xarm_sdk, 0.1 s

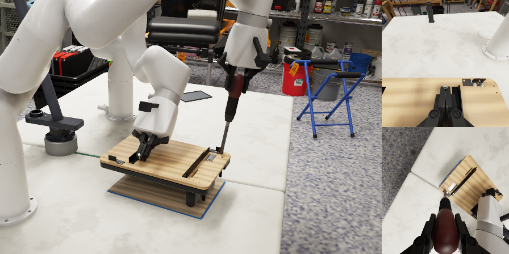R 544 -6 301, -12 -10 -99, -82 -56 16, 34. L 335 -134 122, -10 -77 -63, -99 13 0, 2. Camera 670 -1010 610, -22 89 -40, 96 26 5
right.set_servo_cartesian([544.0, -5.8, 300.6, 171.0, -1.0, -55.5])
right.set_gripper_position(323)
left.set_servo_cartesian([334.7, -134.2, 122.1, -179.7, -51.2, -97.7])
left.set_gripper_position(18)

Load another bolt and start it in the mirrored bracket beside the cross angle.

right.set_servo_cartesian([543.3, -5.1, 302.0, 170.9, -0.9, -55.6])
right.set_gripper_position(0)
left.set_servo_cartesian([334.7, -134.2, 122.1, -179.8, -51.3, -97.7])
left.set_gripper_position(0)
